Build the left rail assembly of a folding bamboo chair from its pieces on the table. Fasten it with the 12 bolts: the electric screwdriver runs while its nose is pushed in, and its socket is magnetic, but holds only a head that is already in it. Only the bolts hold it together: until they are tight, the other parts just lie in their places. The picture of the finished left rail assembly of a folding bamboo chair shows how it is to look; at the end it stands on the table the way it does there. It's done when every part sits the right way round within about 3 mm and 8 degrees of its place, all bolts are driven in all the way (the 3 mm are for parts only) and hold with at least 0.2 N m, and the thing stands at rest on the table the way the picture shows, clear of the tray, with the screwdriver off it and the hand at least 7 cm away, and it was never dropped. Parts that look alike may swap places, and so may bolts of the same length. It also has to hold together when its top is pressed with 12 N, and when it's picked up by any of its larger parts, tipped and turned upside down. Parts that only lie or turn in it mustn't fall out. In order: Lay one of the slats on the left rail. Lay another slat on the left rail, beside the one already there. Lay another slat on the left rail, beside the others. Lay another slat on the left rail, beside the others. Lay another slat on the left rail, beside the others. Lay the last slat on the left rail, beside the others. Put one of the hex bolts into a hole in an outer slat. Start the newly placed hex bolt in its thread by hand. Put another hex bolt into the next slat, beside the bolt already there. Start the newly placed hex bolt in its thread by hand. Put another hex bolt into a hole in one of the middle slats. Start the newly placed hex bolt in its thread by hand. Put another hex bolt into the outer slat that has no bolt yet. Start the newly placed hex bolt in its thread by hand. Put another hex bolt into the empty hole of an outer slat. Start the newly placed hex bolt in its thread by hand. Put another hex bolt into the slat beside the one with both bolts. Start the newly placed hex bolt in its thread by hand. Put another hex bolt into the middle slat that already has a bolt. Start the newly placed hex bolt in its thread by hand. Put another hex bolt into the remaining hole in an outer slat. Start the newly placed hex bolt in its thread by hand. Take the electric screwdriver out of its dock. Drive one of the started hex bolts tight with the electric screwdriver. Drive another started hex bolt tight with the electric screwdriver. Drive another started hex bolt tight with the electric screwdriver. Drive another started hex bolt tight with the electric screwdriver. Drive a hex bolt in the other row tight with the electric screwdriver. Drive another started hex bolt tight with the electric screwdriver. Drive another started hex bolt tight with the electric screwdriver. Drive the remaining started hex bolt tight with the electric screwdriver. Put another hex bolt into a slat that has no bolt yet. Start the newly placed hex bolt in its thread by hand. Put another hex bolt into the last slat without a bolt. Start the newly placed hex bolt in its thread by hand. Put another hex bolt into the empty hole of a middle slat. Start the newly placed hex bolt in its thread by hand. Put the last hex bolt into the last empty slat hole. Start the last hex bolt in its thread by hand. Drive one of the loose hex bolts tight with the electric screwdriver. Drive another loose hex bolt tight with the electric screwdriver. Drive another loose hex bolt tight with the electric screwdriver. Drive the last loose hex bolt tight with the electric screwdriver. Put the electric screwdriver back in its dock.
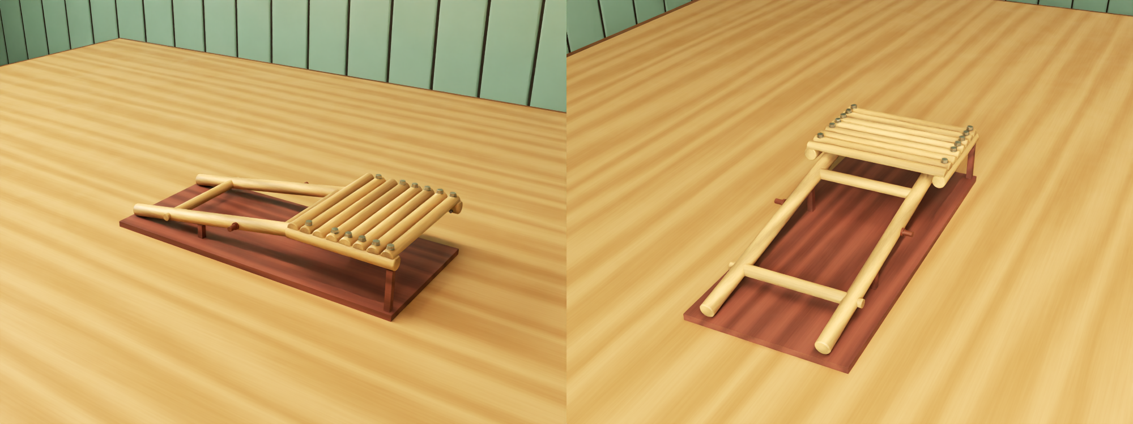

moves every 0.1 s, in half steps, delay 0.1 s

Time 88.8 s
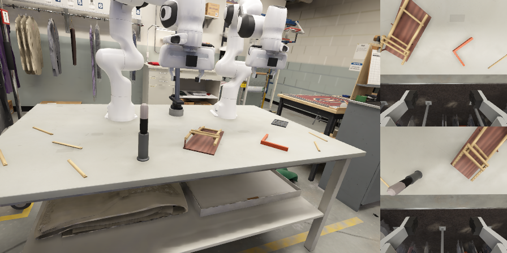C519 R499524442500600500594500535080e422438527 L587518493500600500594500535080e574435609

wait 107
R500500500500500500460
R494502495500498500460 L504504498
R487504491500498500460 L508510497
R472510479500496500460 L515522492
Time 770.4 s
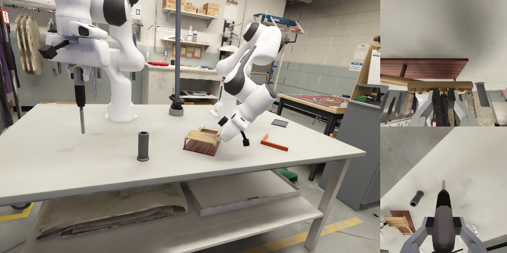C519 R418526410500600500404500529027e409438523 L540584458445582517471500404013e594472542

hold
L498498500499500494500
L498496500497500488500
L496496502494500479500
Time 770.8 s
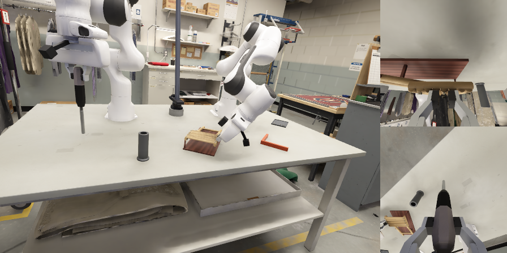C519 R418526410500600500404500529027e409438523 L540585458446582517471501404013e593471542

L498496500491500471500
L496496500488500464500
L496496500486500460500
L498496498486500460500
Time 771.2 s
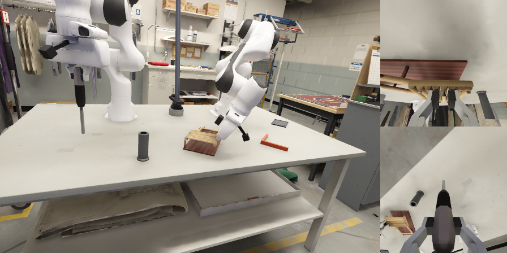C519 R418526410500600500404500529027e409438523 L539584459462592513471501404013e585467544

L496494498488490461500
L498496498492458461500
L498496498496430465500
L500498498499416476500
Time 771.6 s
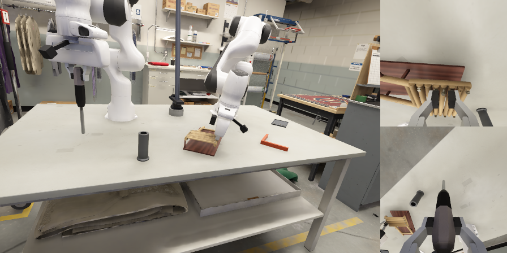C519 R418526410500600500404500529027e409438523 L539583458488599504484502401013e573462546

L500498498500412484500
L500498500501412490500
L500498500500414496500
L500498500500414498500
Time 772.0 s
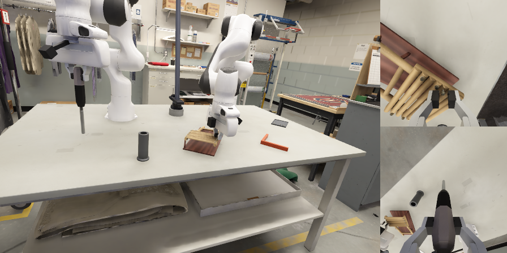C519 R418526410500600500404500529027e409438523 L539583458500600502546502411013e564461548

L500500500500414500500
L498500500498416500500
L502500498500416498500
L498500500500414498500e471502507
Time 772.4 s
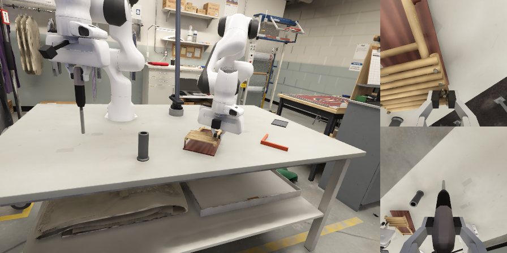C519 R418526410500600500404500529027e409438523 L539583458499600501590501456013e560461550

L500500500500414500500
L498502502500416500500
L502500500500414500500
L498500502500414500500
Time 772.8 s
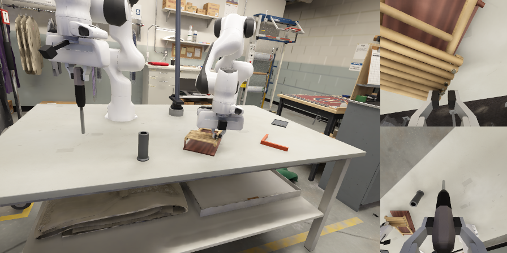C519 R418526410500600500404500529027e409438523 L539583458499600501598501518013e555462551

L500500500500414498500
L500502500500416498500
L500502500500416500500
L500502500500416500500
